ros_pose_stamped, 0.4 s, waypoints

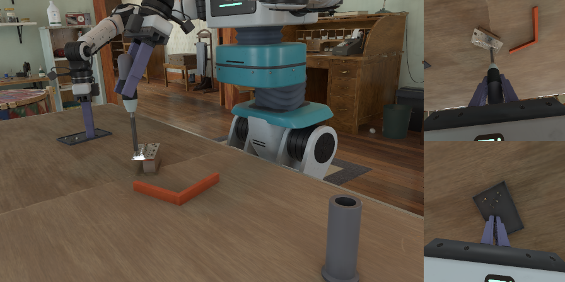R 505 -299 15, 0 1 -100, -40 -92 -1, 6. L 527 85 201, 50 0 -86, 0 100 0, 34. Base. Camera 829 835 323, -55 -78 -30, -81 59 -5
right_pose: {position: {x: 0.5049, y: -0.2985, z: 0.0151}, orientation: {x: -0.979, y: 0.206, z: 0.001, w: 0.003}}
right_gripper: {position: 0.0060}
left_pose: {position: {x: 0.5268, y: 0.0847, z: 0.2013}, orientation: {x: 0.000, y: 0.966, z: 0.001, w: 0.260}}
left_gripper: {position: 0.0342}
base: {forward: 0.0000, left: 0.0000, turn_left: 0.000}

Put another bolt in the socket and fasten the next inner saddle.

right_pose: {position: {x: 0.5094, y: -0.3079, z: 0.0154}, orientation: {x: -0.978, y: 0.210, z: 0.001, w: 0.003}}
right_gripper: {position: 0.0000}
left_pose: {position: {x: 0.5264, y: 0.0857, z: 0.2013}, orientation: {x: 0.000, y: 0.965, z: 0.001, w: 0.262}}
left_gripper: {position: 0.0000}
base: {forward: -0.0001, left: 0.0000, turn_left: 0.000}
